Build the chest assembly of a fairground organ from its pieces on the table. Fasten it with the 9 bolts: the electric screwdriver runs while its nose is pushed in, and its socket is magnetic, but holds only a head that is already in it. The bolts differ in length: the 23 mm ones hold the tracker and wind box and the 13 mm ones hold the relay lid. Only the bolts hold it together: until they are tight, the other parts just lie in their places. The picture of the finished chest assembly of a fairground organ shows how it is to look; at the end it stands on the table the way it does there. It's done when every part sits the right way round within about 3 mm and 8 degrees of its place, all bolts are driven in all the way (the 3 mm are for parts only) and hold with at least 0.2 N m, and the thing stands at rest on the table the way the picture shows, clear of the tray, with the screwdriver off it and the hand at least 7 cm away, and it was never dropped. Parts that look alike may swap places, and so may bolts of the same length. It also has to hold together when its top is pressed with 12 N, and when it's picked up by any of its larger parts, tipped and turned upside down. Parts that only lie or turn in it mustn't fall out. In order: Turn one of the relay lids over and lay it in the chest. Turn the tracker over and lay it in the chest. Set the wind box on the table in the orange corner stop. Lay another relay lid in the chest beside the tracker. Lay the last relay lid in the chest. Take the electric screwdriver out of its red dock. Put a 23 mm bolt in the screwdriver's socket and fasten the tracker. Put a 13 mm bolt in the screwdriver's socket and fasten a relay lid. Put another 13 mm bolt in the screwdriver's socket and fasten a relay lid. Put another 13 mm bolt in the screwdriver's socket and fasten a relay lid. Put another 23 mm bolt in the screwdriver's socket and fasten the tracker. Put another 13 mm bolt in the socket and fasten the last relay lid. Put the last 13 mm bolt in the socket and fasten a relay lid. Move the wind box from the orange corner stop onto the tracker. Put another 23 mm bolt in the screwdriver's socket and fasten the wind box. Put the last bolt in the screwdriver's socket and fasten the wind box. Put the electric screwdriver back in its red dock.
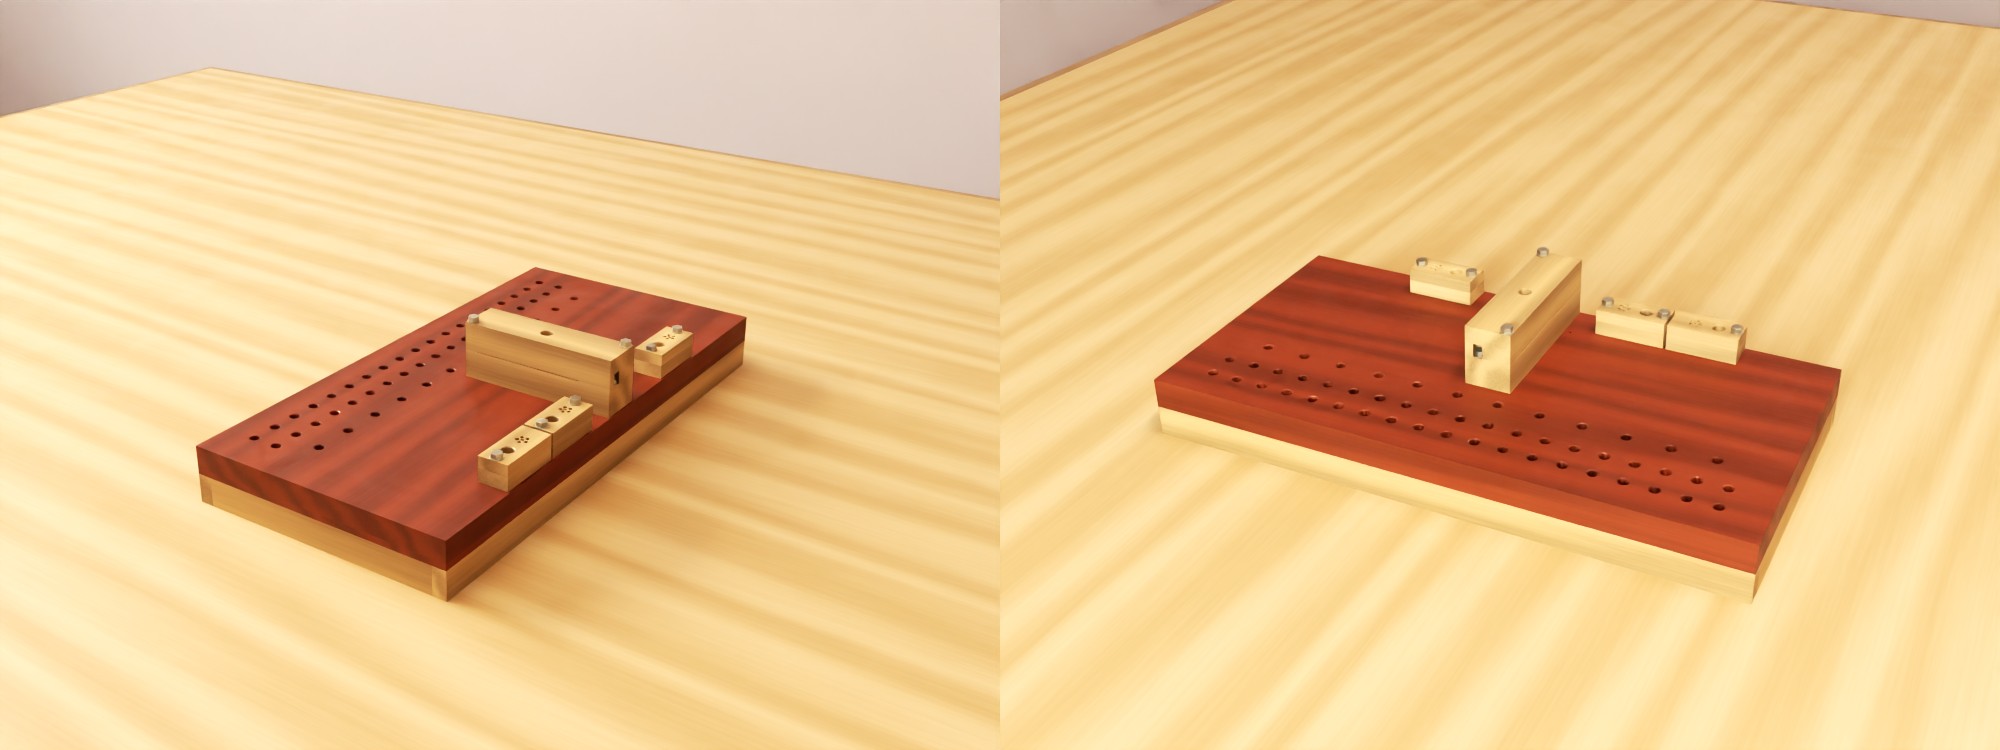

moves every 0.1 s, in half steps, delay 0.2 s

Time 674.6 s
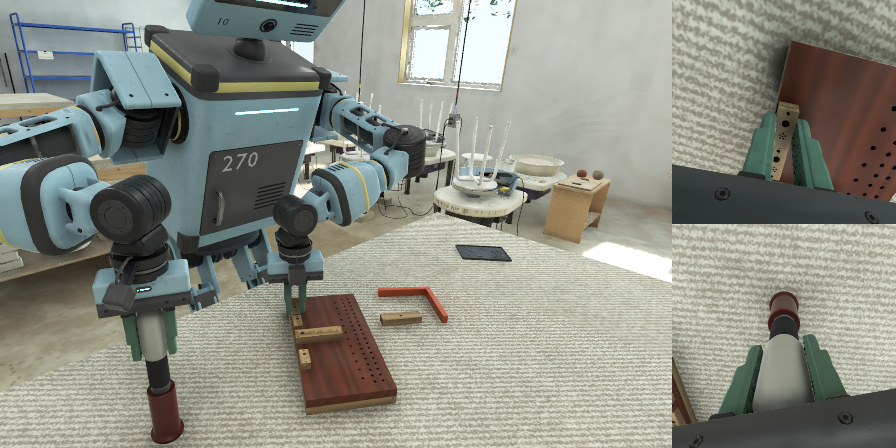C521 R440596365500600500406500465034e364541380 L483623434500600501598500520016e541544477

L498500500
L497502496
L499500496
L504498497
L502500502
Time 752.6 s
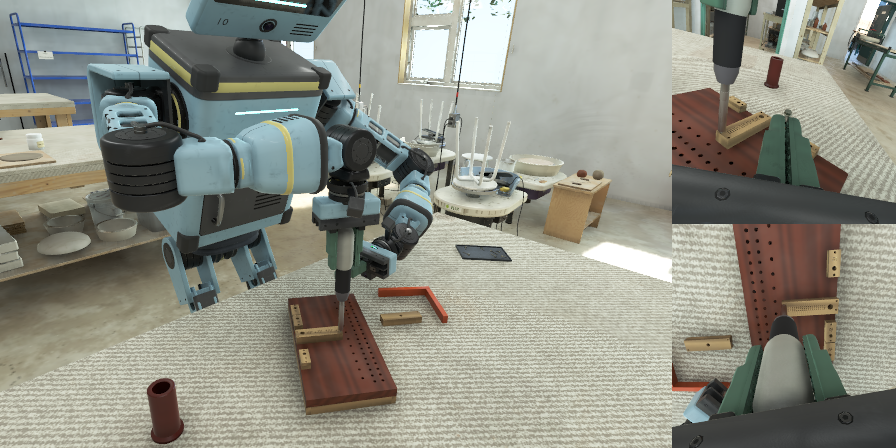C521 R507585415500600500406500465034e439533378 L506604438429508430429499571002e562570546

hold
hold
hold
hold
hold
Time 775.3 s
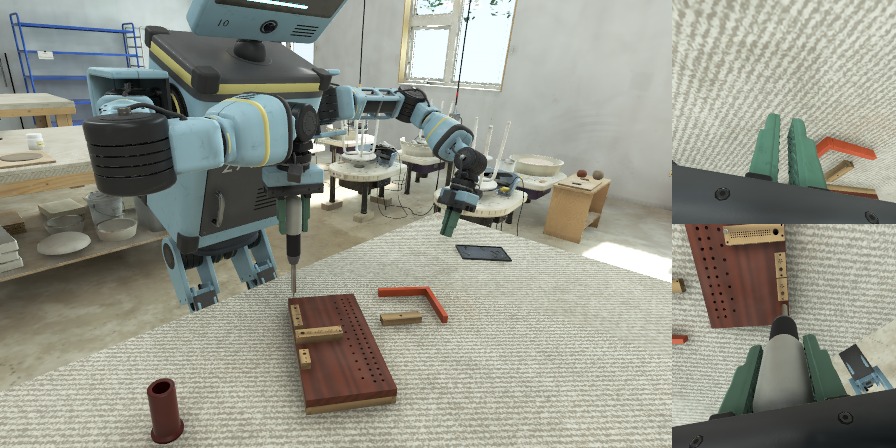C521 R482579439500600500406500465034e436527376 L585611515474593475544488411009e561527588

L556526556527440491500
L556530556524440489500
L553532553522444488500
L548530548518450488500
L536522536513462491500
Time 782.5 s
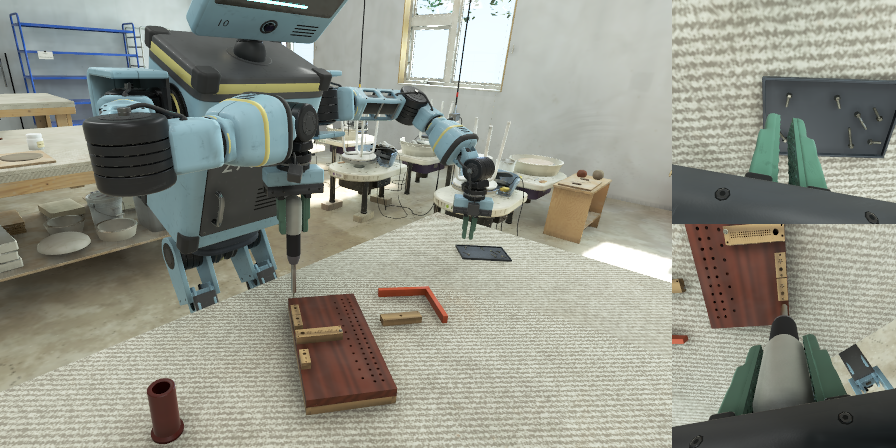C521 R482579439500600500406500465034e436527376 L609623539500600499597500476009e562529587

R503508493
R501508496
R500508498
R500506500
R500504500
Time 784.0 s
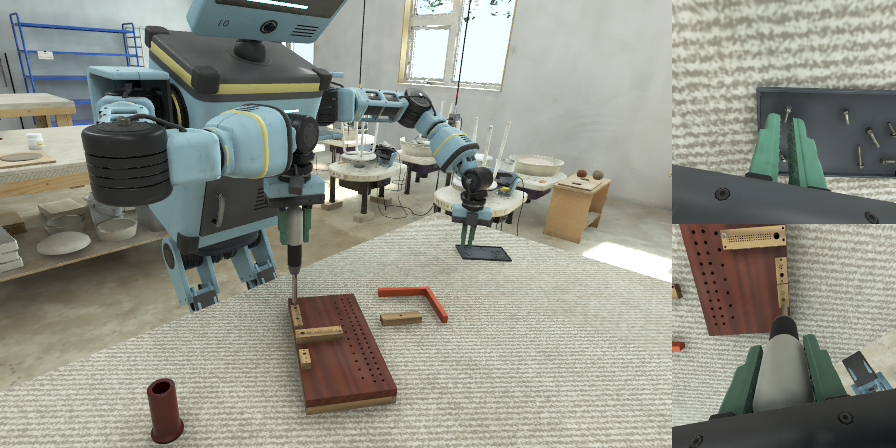C521 R483584437500600500406500465034e435530376 L609631539499600499597500475009e564531583

Le500508498
hold
hold
R500500500 L500504500
hold
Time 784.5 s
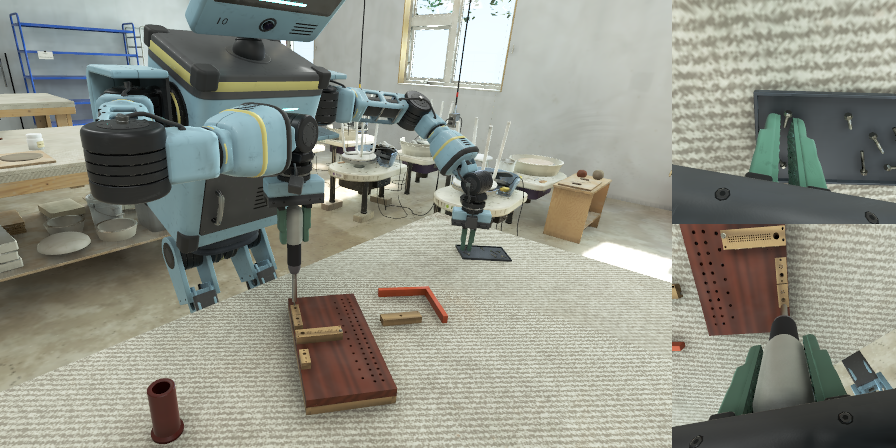C521 R483584437500600500406500465034e435529376 L609633539499600499597500475009e564532582

L500504500500500500491
hold
hold
hold
hold
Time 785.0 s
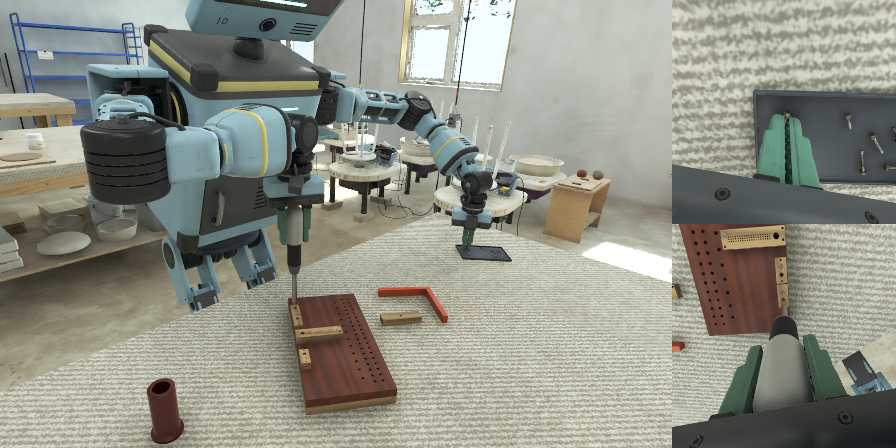C521 R483584437500600500406500465034e435530376 L609633539500600500597500475002e564532582

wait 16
R500500500 L500498500
R500502500 L500488498
R500504500 L495470493498506502500
R500504500 L485456487495516505500
R502504500 L473452475491528508500
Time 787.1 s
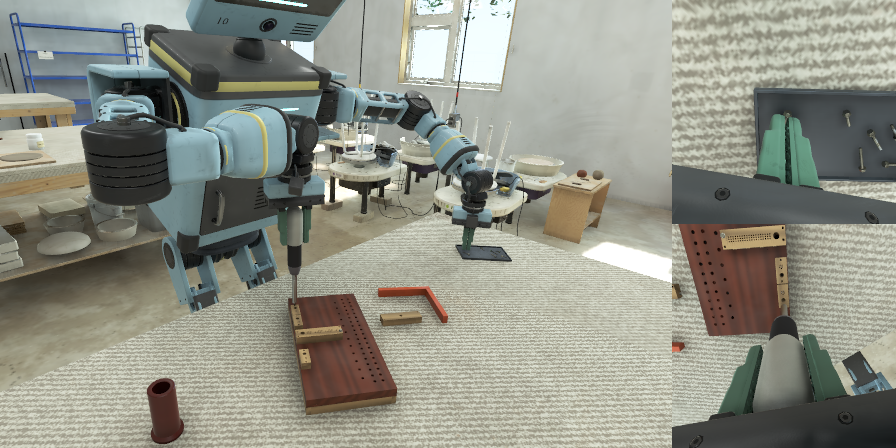C521 R483584437500600500406500465034e435530376 L609631539499600499597500474002e564532583

R502504500 L462450461488540511500
L450454451482552512500
R500504500 L444456444478558512500
L442460442474560511500
R502504500 L440466442471560510500
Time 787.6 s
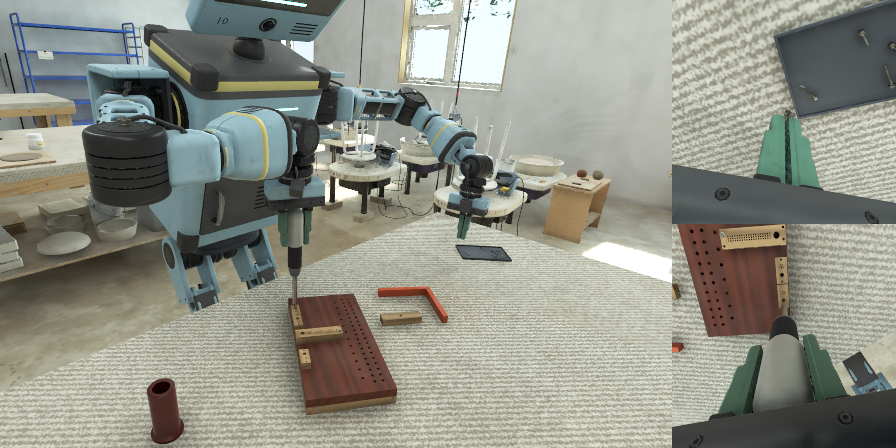C521 R483585437500600500406500465034e435530376 L598617528488599488578502438002e561529588

R502504502 L440474442471560506500
R500504502 L442482442470558504500
R498504500 L442488442466556503500
L442494444464556503500
R500504498 L442496444463556499500
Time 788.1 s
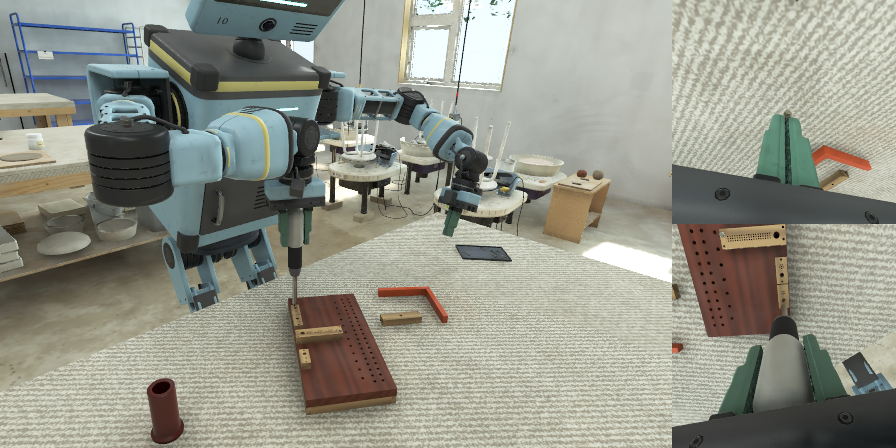C521 R483585437500600500406500465034e436530377 L583611514474593474539485409002e561529589

R502504498 L442496442463554497500
L440496444460552496500e511502482
R502506500 L440496444456550494500
R500506500 L442496444453548491500
L442498444455548490500
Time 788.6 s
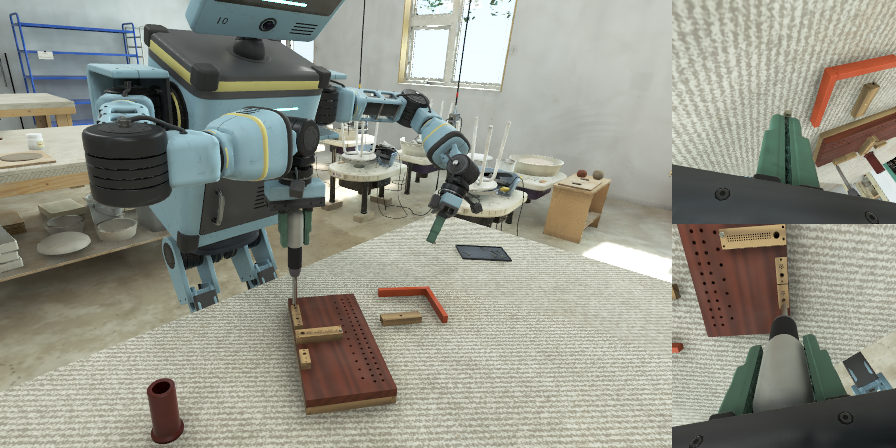C521 R483585437500600500406500465034e435531376 L568609498459581459491452413002e563531585

R500506500 L442496442453546489500
L440496442451544487500
L443496446448540486500
L443494446448538484500e511522473
L443494446448536484500
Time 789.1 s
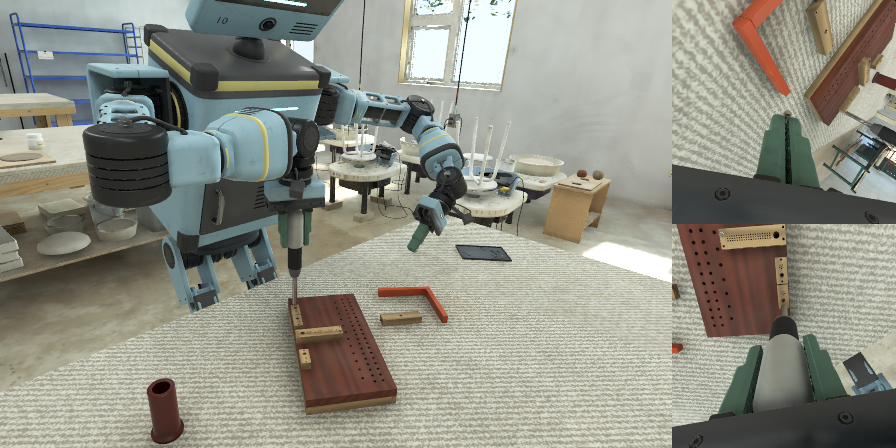C521 R483586437500600500406500465034e435531376 L552608483446566447454425453002e566535579

L442494444446536482500
R500504500 L444494444443532481500
L445496446443528481500
R500506500 L445494446443526479500
R500506500 L445496446443524479500
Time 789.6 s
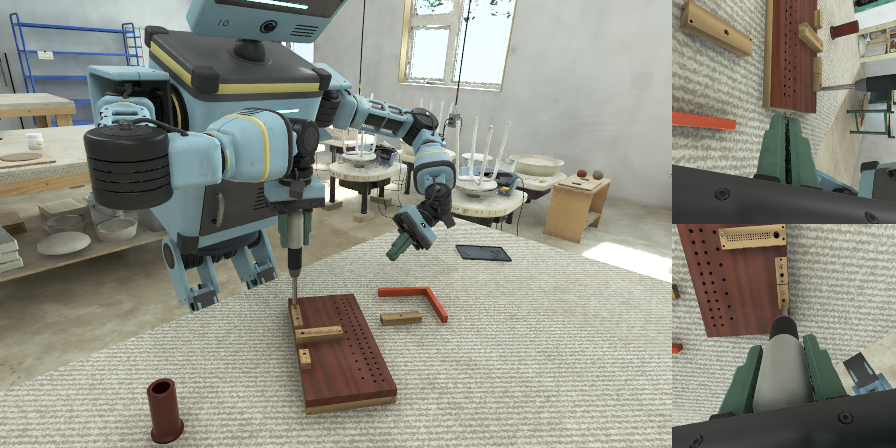C521 R483586437500600500406500465034e436531376 L536607468437546438434426511002e568544571

L443496446442522477500
L443494446440518477500
R500506500 L442492444440516477500
L443494446440512477500
R500506498 L445494450447508478500e469562465
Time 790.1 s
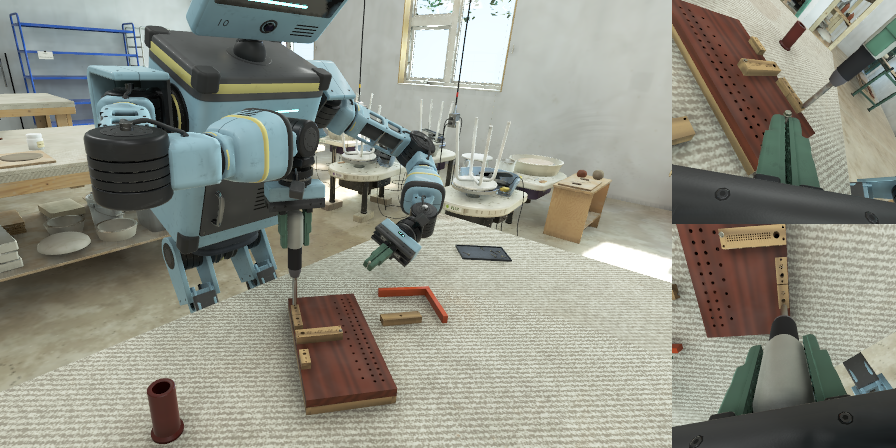C521 R483586437500600500406500465034e436531376 L521605453431525432429460558002e565560562

L450494453456506482500
R500506500 L459494459471504487500
R500508500 L470498469484502493500
L480498480493500497500
L487500488498500498500
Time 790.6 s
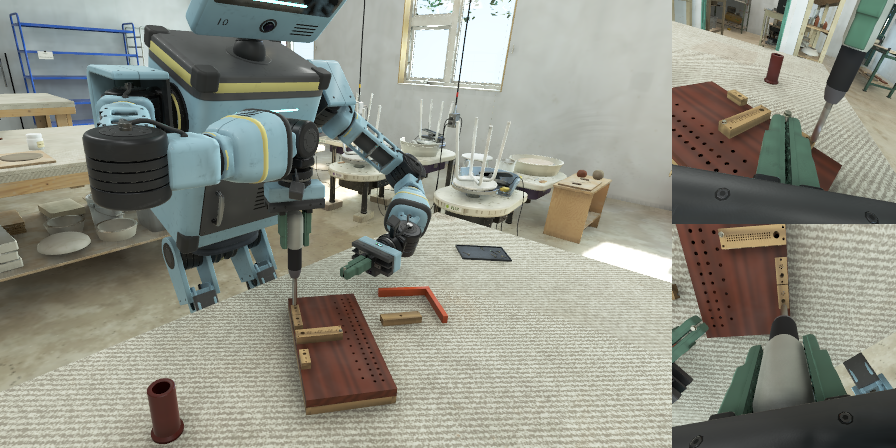C521 R483586437500600500406500465034e435531376 L508604440429509430429498571002e558576552

R500506498
hold
hold
R500508500
hold
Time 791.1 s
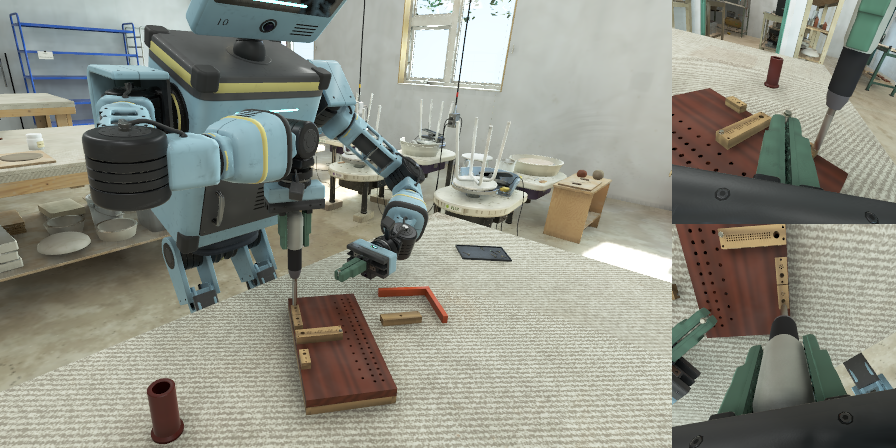C521 R483586437500600501406500465034e435532376 L506604438429508430429500571002e557578550

hold
hold
hold
hold
hold
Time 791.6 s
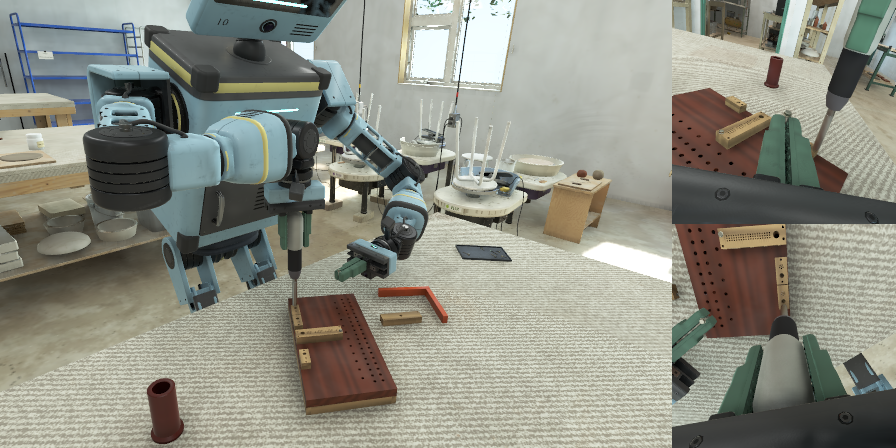C521 R483587437500600500406500465034e435532376 L506604438429508430429500571002e557578550

hold
hold
hold
hold
hold
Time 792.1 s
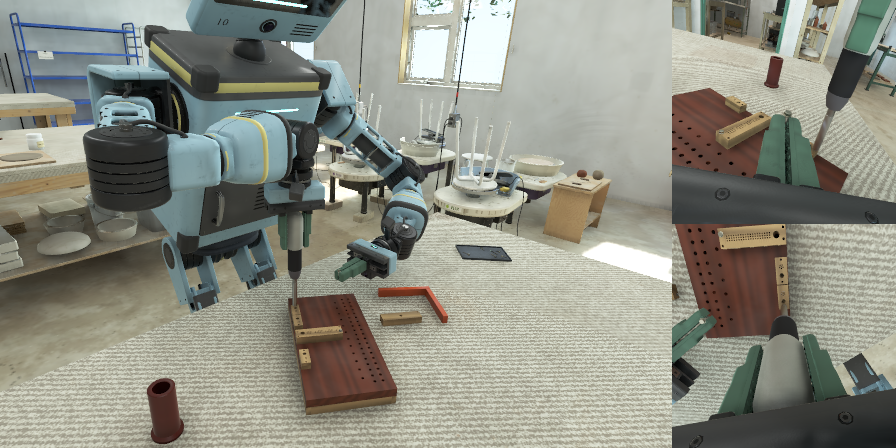C521 R483587437500600500406500465034e435532376 L506604438429509430429500571002e557578550

hold
hold
hold
hold
hold
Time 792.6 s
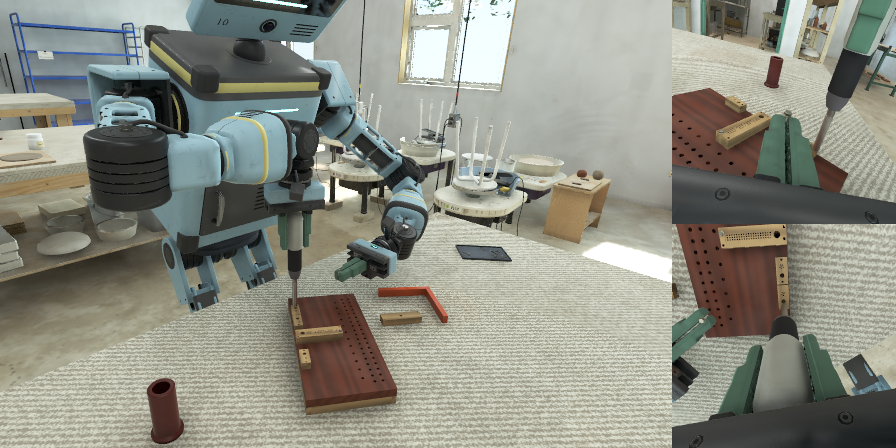C521 R483587437500600500407500464034e435532376 L506604438429509430429500571002e557578550

hold
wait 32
R502506500
R507504503497500505500
R513502506494500511500
R524504508492500520500
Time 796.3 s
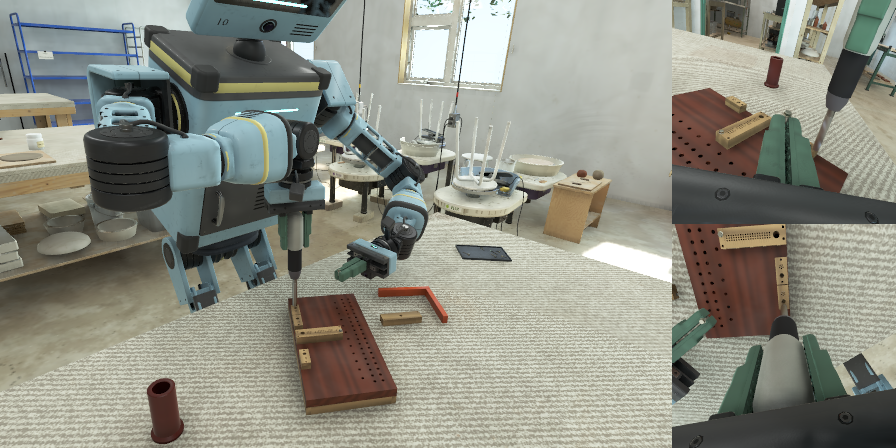C521 R483587437499600500406500465034e435532376 L506604438429509430429500571002e557578550

R533506510491500526500
R535508513487500529500e577488548
R536510515487500529500e578478554
R533510514489500529500e570472554
R531510510491500526500e559474554
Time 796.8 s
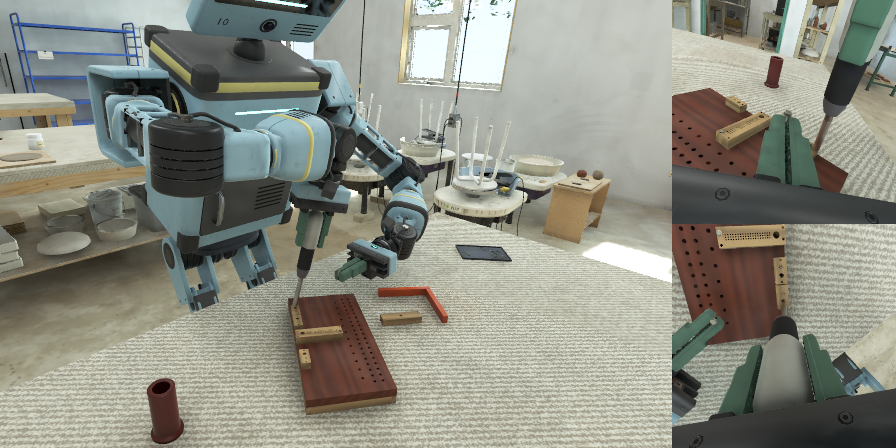C521 R491587440478597491409476466034e451530385 L506604438429508430429500571002e557578550

R520504508493500518500e541476541
R511498504496500509500e523478526
R504490501499500504500
R500484500498500502500
R500488500
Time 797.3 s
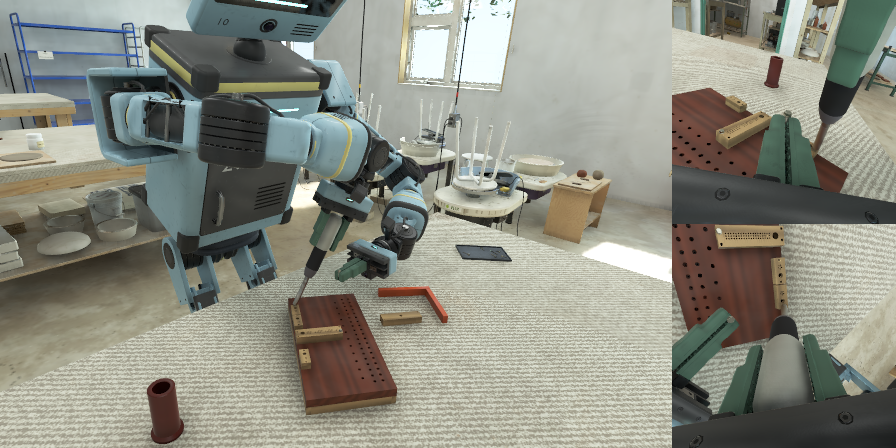C521 R497588442461591485415458468034e464523397 L506604438429508430430500571002e557578550

hold
hold
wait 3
R500490500e498488500
R500478500502500498500e498472498
R502456498501500496500e491450498
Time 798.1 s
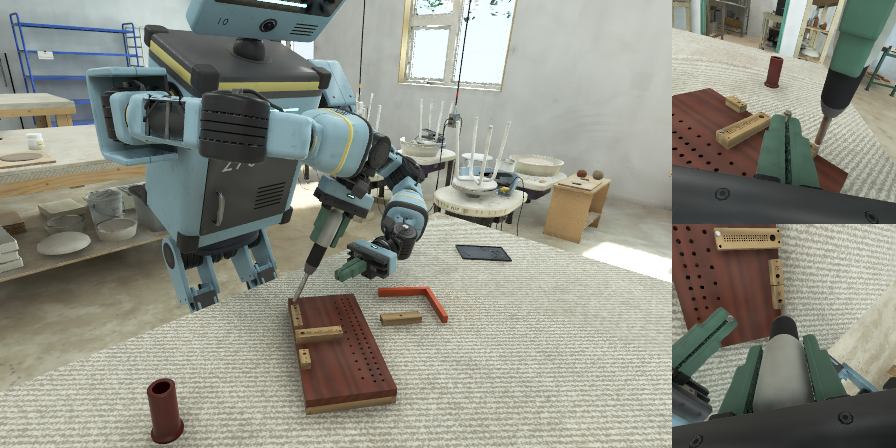C521 R497587442461591485415458468034e465522397 L506604438429509430429500571002e557578550

R502436498501500496500
R506412497503500493500
R507410496504500491500e476438494 L498504500
R515418495507500482500e468424494
R521436494509500474500
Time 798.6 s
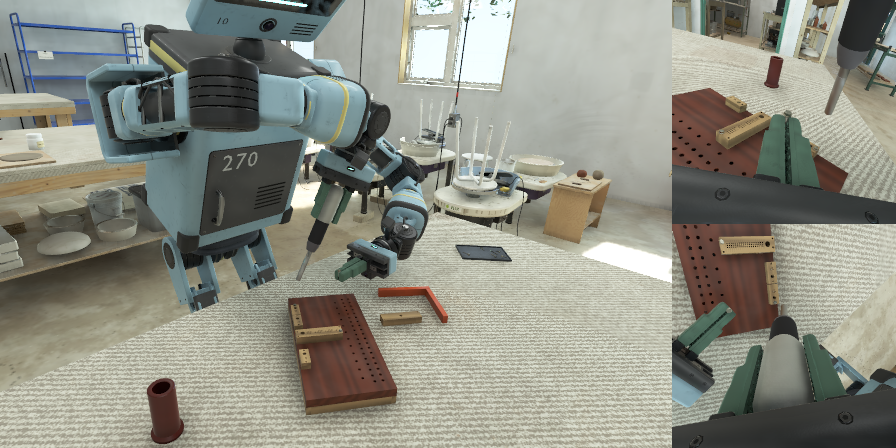C521 R498568442466593487413464467034e460507396 L506604438429508430430500571002e556578550

R525462493512500467500
R533476492515500460500
R527492493512500469500
R517496495508500480500
R510498498504500489500
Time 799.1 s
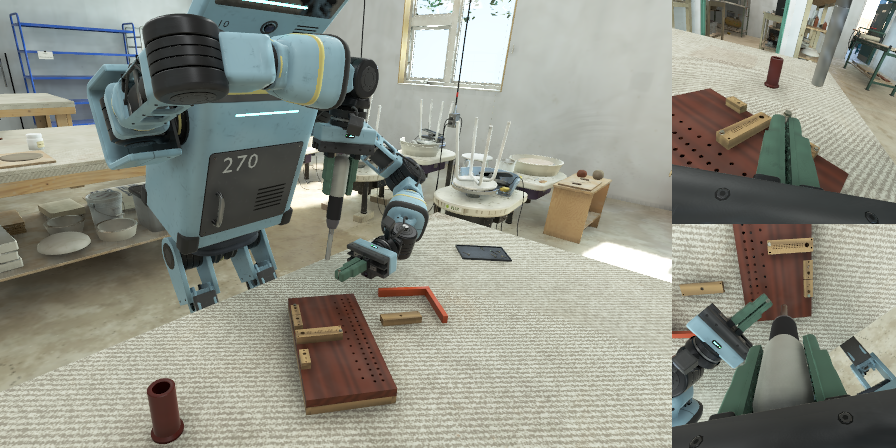C521 R504559440493600497407492465034e452500391 L506604438429509430429500571002e557578550

hold
hold
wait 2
L500500500500500500509
hold
hold
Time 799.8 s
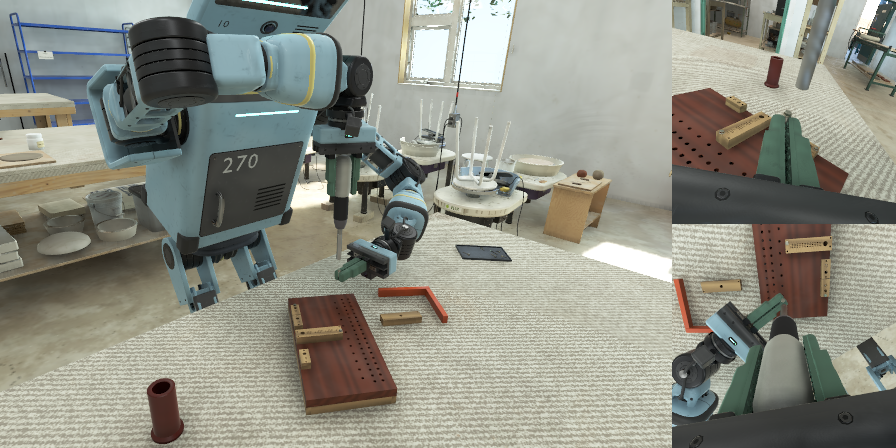C521 R506558439500600500407500465034e449501388 L506604438429509430429500571002e557578550

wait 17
R500500500
R500504500
R502508498
R503514495
R503516495
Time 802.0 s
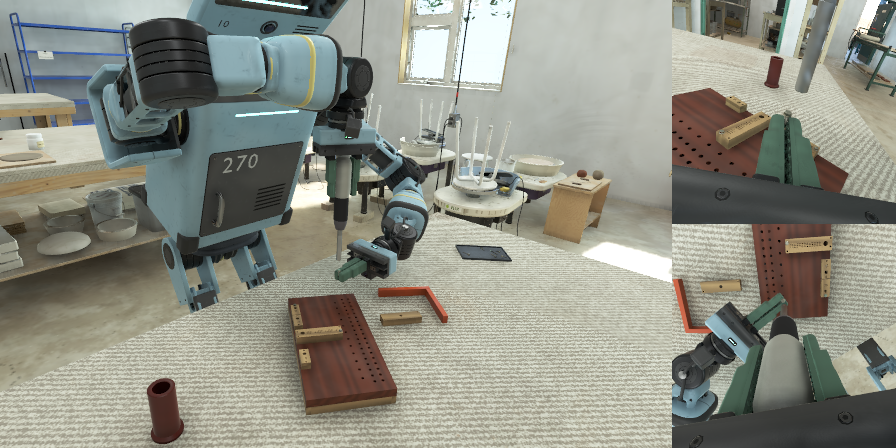C521 R506560439500600500407500465034e449502388 L506604438429509430429500571003e557578550

R503514495
R502510498
R500510500
R500508500
R500504502
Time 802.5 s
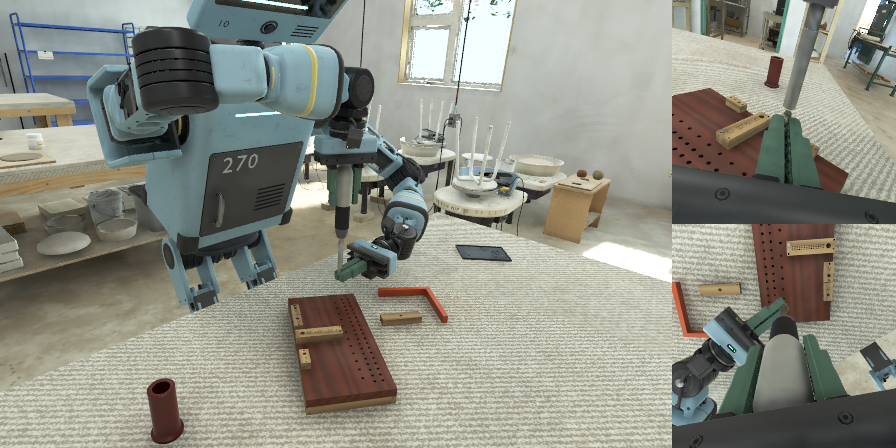C521 R507564438500600500406499465034e449504387 L506604438429509430429500571003e557578550

R500502502
R498500502502500498500
R496500501
R499500496
R503500495
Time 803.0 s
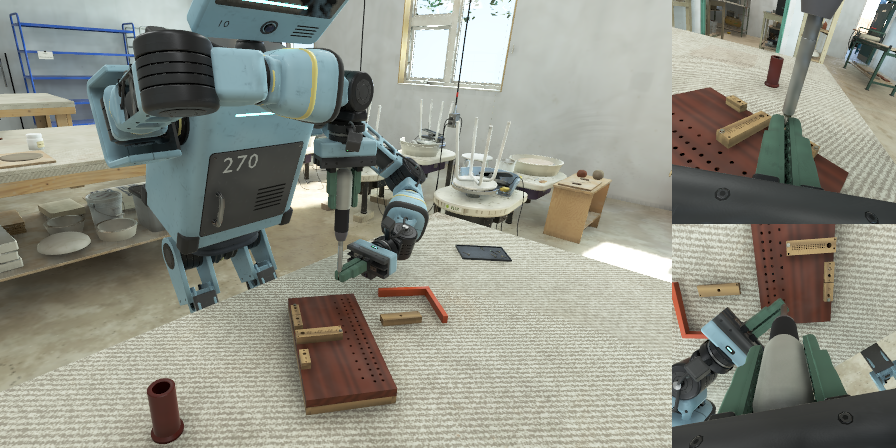C521 R506565438500600500406500465034e449504387 L506604438429509430430500571003e557578550

R506500499
R503500506
R499500506 L498496500498500500509
R495500505
R496500499
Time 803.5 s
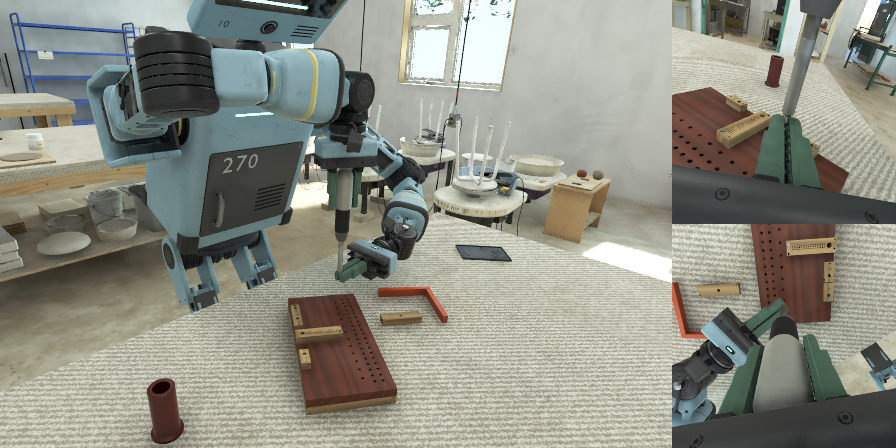C521 R507565438499600500406499465034e449504387 L506604438429509430429500571003e557578550

R499504496
R502508498
R502510502
R500510502
R500510500
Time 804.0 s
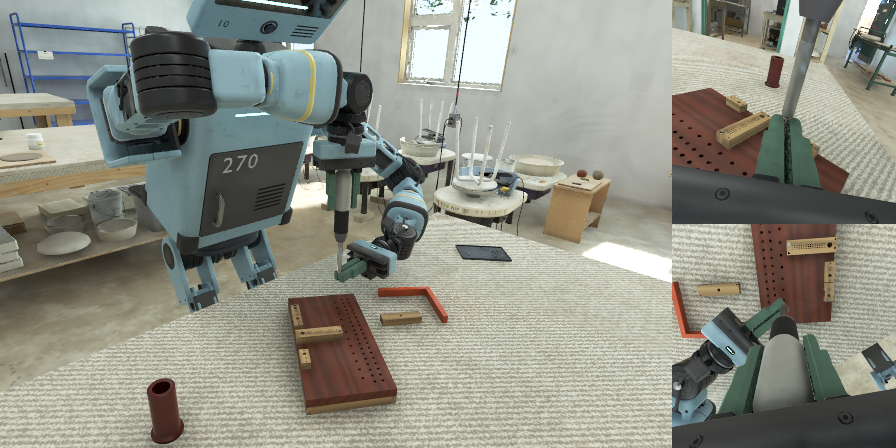C521 R506565438500600500407500465034e449505387 L506604438430509430429500571003e557578550

R500508500
hold
hold
R500502500
R500496500 L498498500
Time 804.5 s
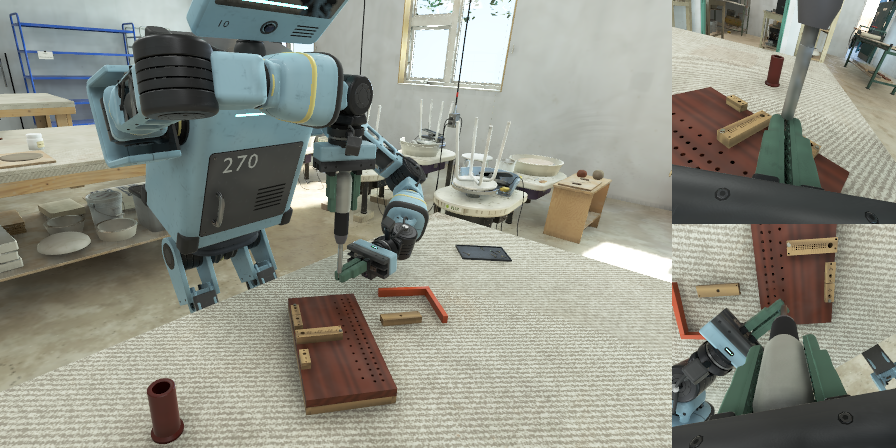C521 R506566438500600500407500464034e449505387 L506604438429509430429500571003e557578550

R500492500 L500498500
L500498500
hold
R500498500
hold
hold
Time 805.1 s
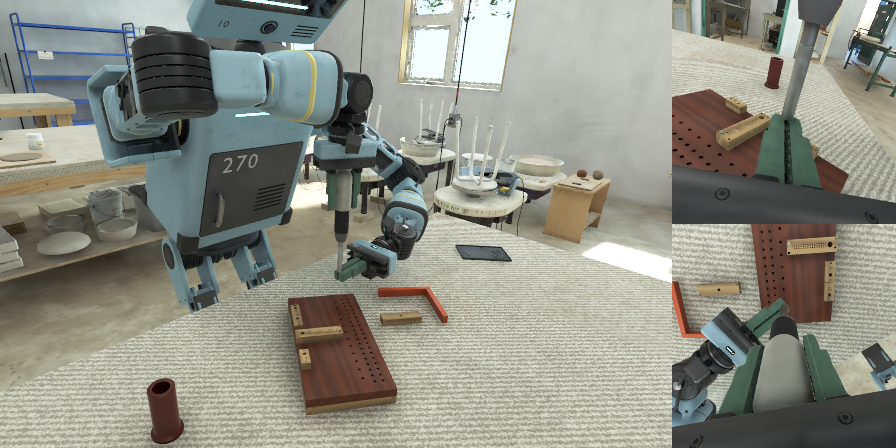C521 R506565438500600500407500464034e449505387 L506604438429508430429500571003e557578550

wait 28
L500500500500500500514
L500500500500500500511
hold
hold
L500500502
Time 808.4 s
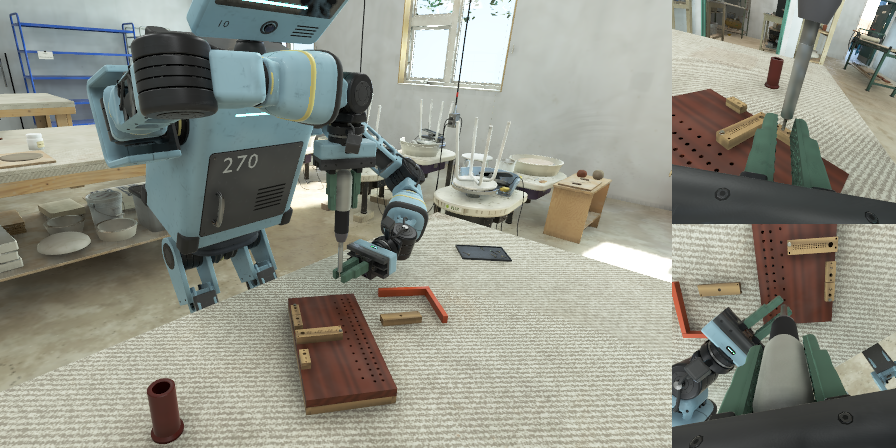C521 R506565438500600500406500465034e449505387 L506604438429508430429500571014e557579550

L505500505
L513500512502500502496
L525500522509500504500
R498498498e498492502 L535500532518498509500
R491500496 L544504538531496514500
R482500493 L549506543543494520500
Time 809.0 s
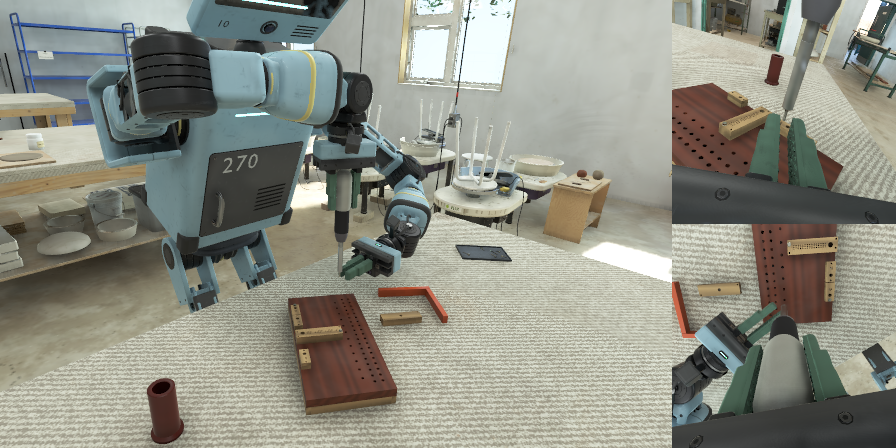C521 R506565438500600500406500465034e449505387 L509604441429510430429495570009e558577552

R467506486 L552508547554490526500
R453510481 L554506546559488529500
R445518478 L554506548561484529500e525430526
R441526479 L556506548561482529500
R445534478 L558506548558480527500
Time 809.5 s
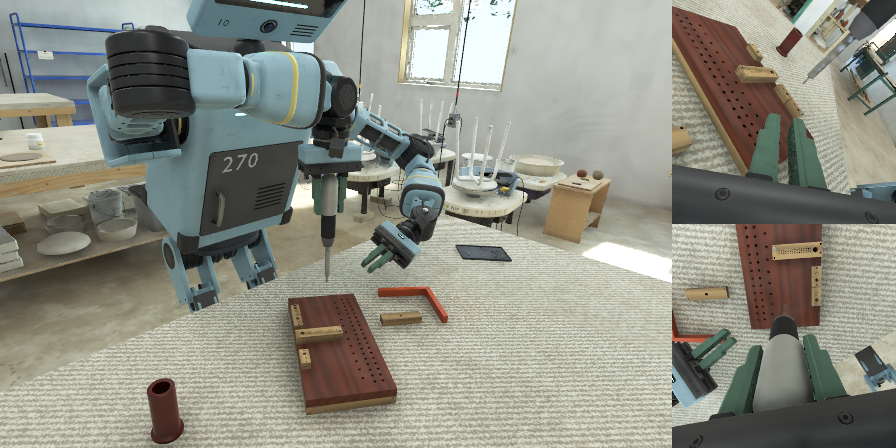C521 R497568434501600500407501465034e440505381 L525606455432528432431446547009e566558562

R453538481 L559506550558476527500
R464534485 L559504550558474527500
R474528491 L558504548558472525500
R483520495 L556506548558470525500
R491510498 L556504546556468524500e501456518
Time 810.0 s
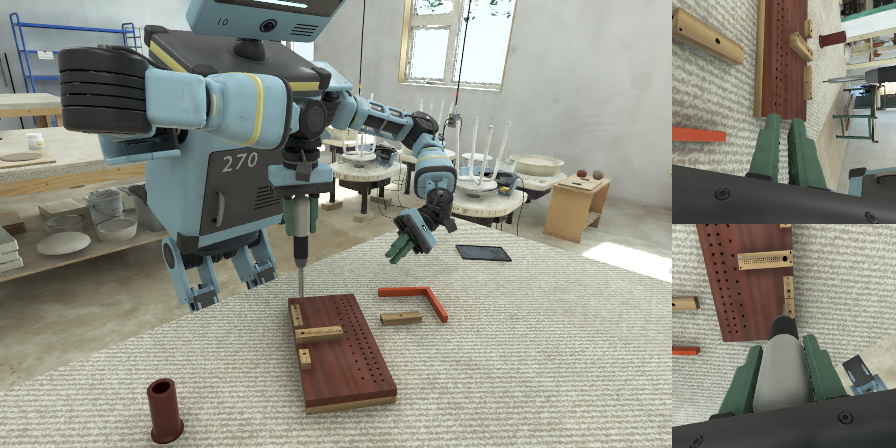C521 R485578429501600500406501465034e431510376 L540607468437546437445417494009e568544570

L558504546556464524500
L558504548555462522500
L559508550553460520500
R500498500 L560506547551458519500
L558504548551456519500
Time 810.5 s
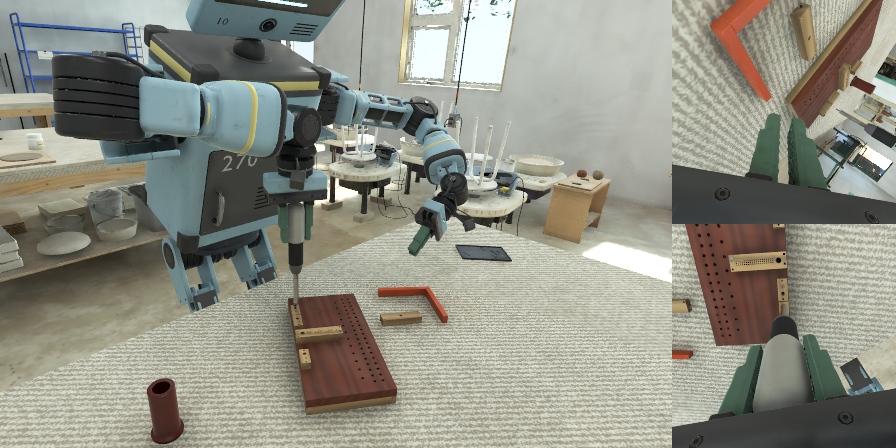C521 R484579429500600500407500465034e430511375 L556608481445564445475426438009e567534576

L558504548550454517500
L558504548548452515500
L558504546546450515500
L558504546543448514500
L558504548543446510500
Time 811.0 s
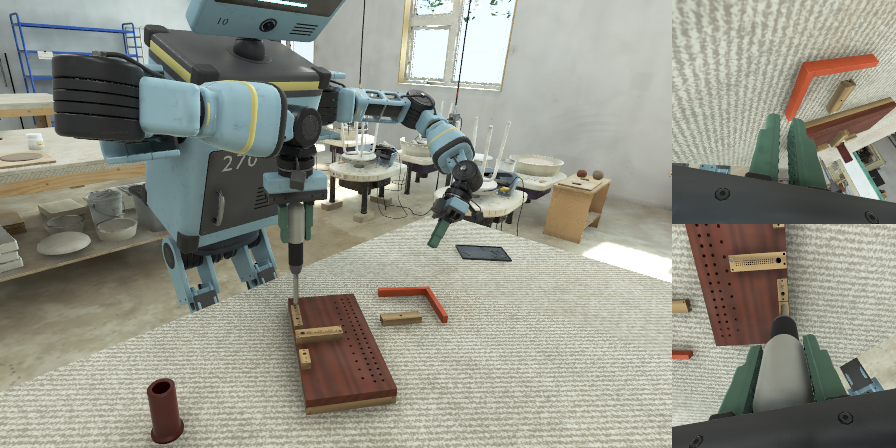C521 R484579429500600500407500465034e430511375 L572609495455578456520460410009e566530580

L558502548542446508500e497484507
L559502550540444508500
L560502547538442507500
L561504551536440505500
L561504549533440504500
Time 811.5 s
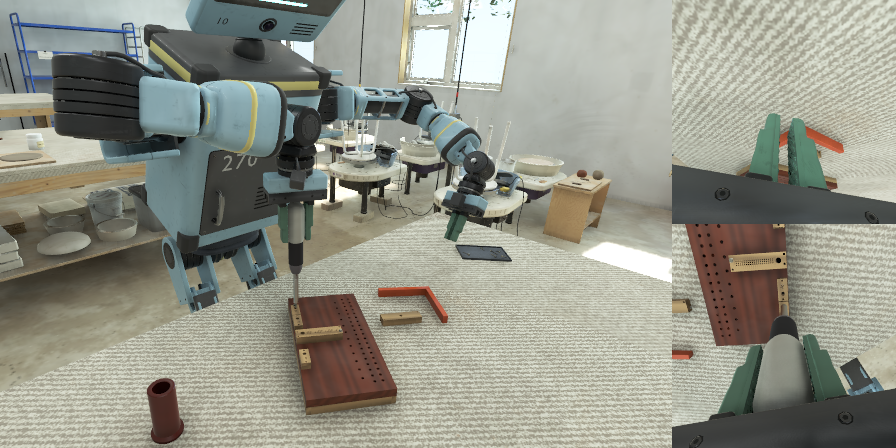C521 R484579429500600500406500465034e430511375 L586610507467588467562494422009e565528582

L561506549533440502500
L561512549532438498500
L561518551530436496500
L559522550527436495500
L559526550526436495500
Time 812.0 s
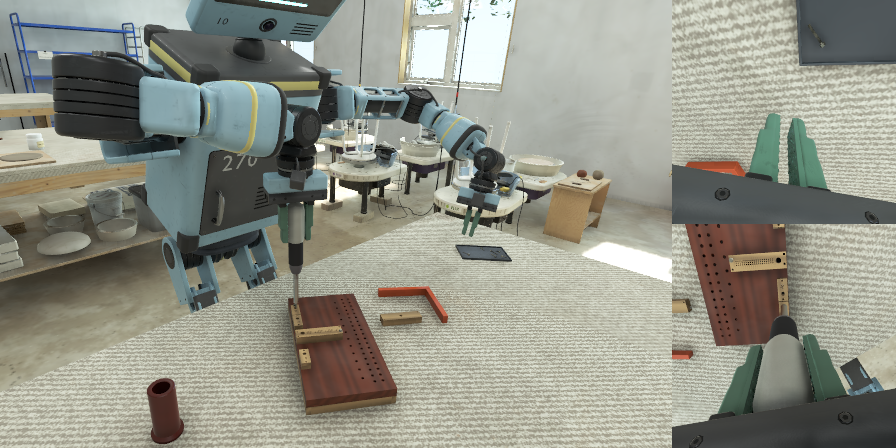C521 R484579429500600500406500465034e430511375 L602612520480596480594513470009e565527582

L558530548523436491500
L556530548520438490500
L551526543517444491500
L544522536515452491500
L532516526509466492500
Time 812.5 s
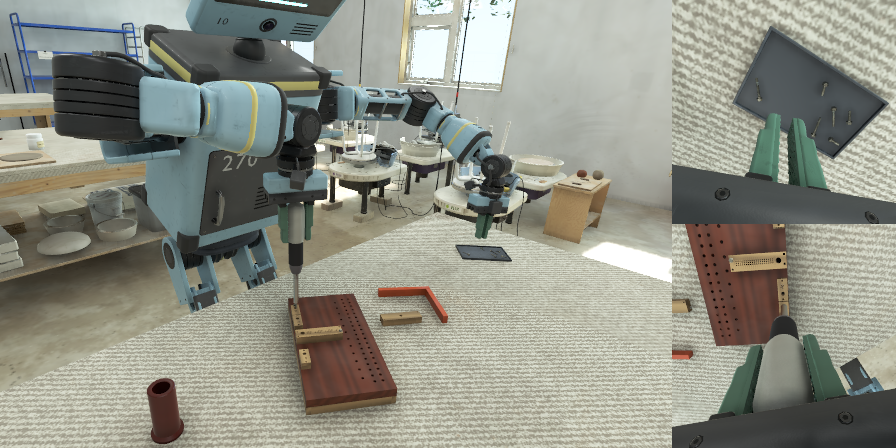C521 R484579429500600500407500465034e430511375 L618620534494600494595508530009e567528578

L519508515505482493500
hold
L502500502500498500500
hold
L500500500500500500500
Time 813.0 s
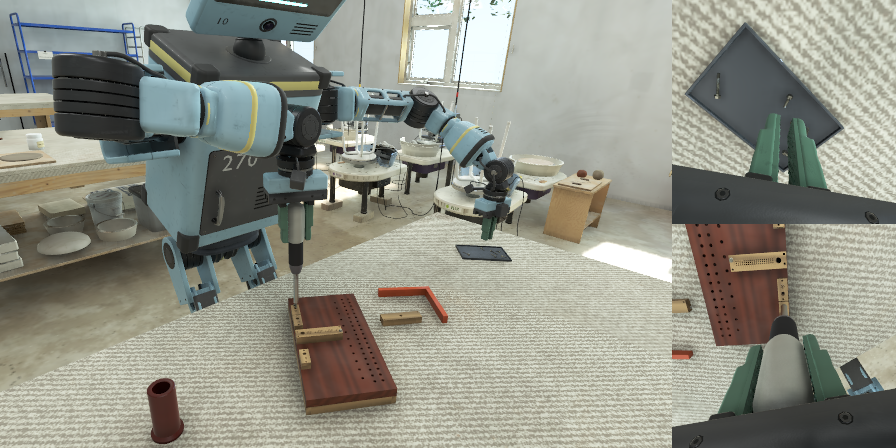C521 R484579429500600500407500465034e430511375 L624623539500600499586501551009e568529575

hold
hold
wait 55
R499502496
R501506494
R503508493
